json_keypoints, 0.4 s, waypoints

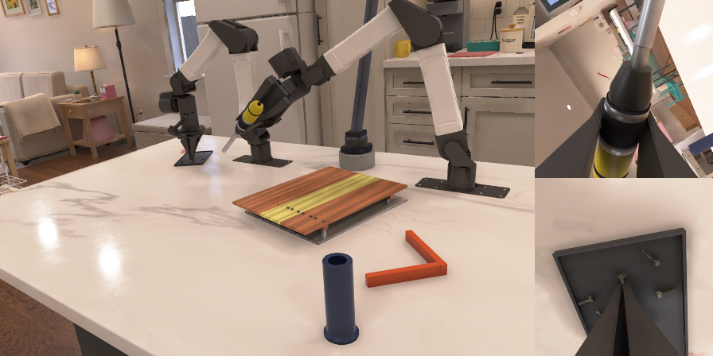R 154 -519 15, 0 0 -100, 53 -85 0, 2. L 323 -119 193, 98 -7 -17, -9 64 -76, 31. Camera 1110 585 411, -73 -60 -32, -61 79 -10
{"right": {"points": [154.2, -519.2, 135.0, 148.5, -509.9, 15.0, 160.0, -528.2, 15.0]}, "left": {"points": [205.3, -111.2, 213.6, 320.9, -102.6, 173.3, 325.6, -135.6, 212.5]}}

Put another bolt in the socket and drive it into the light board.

{"right": {"points": [157.7, -516.4, 148.4, 153.7, -507.8, 28.3, 164.5, -524.6, 28.4]}, "left": {"points": [205.4, -111.3, 213.6, 321.2, -104.1, 175.3, 325.5, -133.9, 210.7]}}
